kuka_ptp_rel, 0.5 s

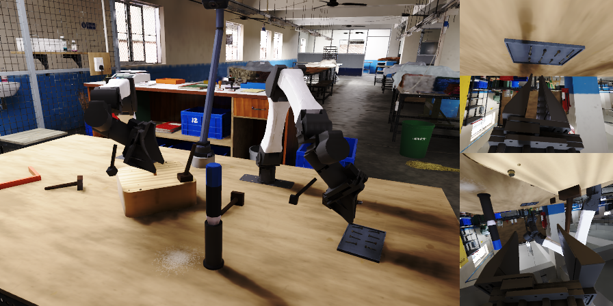R joints 31 48 45 61 28 -62, 442 87 914, -28 86 -42, -95 -32 -2, 74. L joints -35 17 104 30 125 34, 359 604 829, 0 70 -71, -98 14 14, 16. Camera 1135 604 1220, -88 -37 -30, -39 92 2

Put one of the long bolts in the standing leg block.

L: PTP_REL {A1 -10.07, A2 4.05, A3 1.68, A4 -6.21, A5 -3.25, A6 6.61}
